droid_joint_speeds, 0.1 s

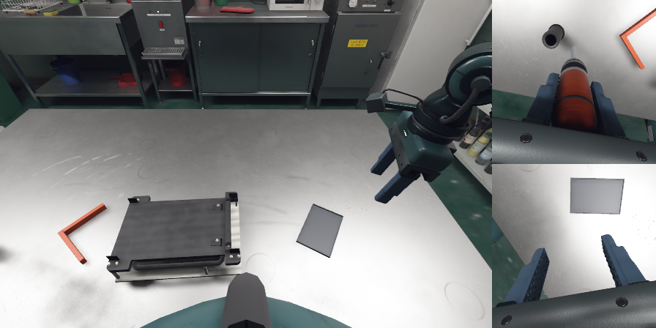R joints 76 65 -67 118 -86 93 -22, 402 -248 1053, 5 16 -99, 96 -26 0, 60. L joints 87 74 -73 51 -100 101 -23, 419 657 1067, 0 0 -100, 0 -100 0, 34. Torso joints 446. Base. Head 0 44. Camera 112 1 1378, 72 0 -69, 0 -100 0

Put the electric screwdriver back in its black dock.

[0.00, 0.02, 0.01, 0.01, 0.01, -0.01, -0.01, 0.45, 0.00, 0.03, 0.00, 0.05, 0.00, 0.01, 0.03, 0.78, 0.000, 0.005, 0.127, 0.01, 0.00, 0.00]
